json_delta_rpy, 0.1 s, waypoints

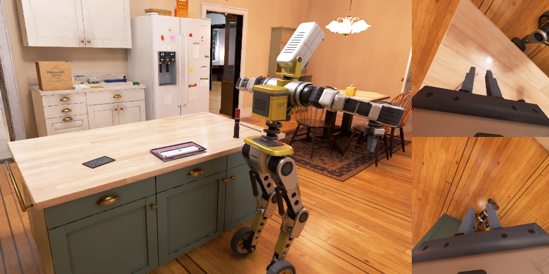R 357 -326 143, 0 1 -100, -58 -82 0, 27. L 368 502 73, -8 0 -100, -81 -58 7, 24. Base. Camera -1055 -1151 620, 45 84 -30, 89 -46 2

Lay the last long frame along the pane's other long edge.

{"right": {"position": {"x": 0.3, "y": -0.9, "z": -0.3}, "rotation": {"roll": 0.0, "pitch": 0.2, "yaw": -0.9}}, "left": {"position": {"x": -7.5, "y": 44.0, "z": 1.7}, "rotation": {"roll": -1.8, "pitch": 0.1, "yaw": -20.1}}, "base": {"forward": -0.4, "left": -0.1, "turn_left": 0.0}}
